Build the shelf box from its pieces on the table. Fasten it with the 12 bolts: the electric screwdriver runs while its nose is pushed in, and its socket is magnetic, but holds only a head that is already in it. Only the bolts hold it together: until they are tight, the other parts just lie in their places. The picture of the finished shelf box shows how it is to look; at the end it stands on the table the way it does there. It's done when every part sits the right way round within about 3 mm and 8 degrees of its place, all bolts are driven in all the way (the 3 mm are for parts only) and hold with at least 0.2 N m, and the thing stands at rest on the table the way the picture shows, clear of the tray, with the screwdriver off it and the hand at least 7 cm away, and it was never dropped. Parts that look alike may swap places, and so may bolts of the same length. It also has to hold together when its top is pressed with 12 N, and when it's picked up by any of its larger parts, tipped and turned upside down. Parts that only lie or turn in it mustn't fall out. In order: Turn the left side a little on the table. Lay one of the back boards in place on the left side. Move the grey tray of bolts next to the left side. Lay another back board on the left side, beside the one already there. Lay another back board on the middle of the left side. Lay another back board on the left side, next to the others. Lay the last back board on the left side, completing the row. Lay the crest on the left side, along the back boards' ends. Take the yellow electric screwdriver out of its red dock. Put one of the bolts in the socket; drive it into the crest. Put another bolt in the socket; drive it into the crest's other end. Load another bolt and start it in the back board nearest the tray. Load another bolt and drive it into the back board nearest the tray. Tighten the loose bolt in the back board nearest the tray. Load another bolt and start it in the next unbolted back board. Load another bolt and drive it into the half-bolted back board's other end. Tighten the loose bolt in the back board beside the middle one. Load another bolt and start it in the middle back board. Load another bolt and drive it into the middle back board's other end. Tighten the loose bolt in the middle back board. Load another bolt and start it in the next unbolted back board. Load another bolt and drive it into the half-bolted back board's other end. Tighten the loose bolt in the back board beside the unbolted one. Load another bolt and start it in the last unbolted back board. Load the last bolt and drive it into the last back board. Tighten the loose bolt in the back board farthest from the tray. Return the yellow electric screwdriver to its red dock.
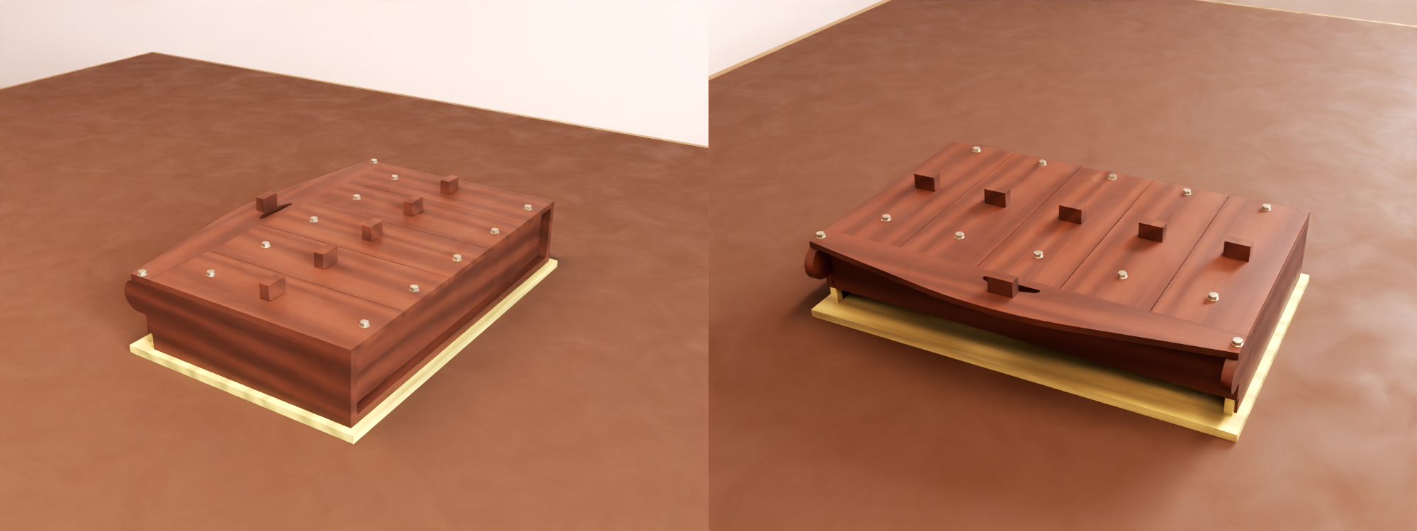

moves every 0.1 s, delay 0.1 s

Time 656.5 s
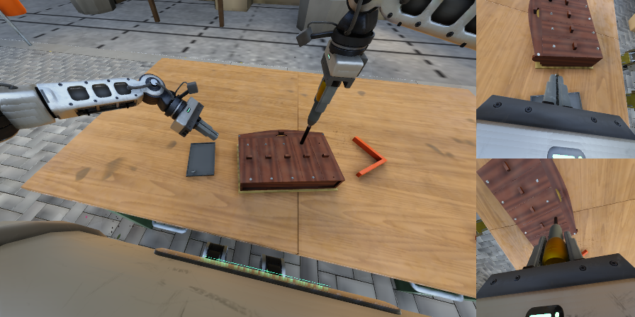C555 R552567339501600500520500598034e596518283 L481597340572567485480500402002e393541298 E511555

R500505500
R500506500
R500506501
R500506501
R500506500500501501500
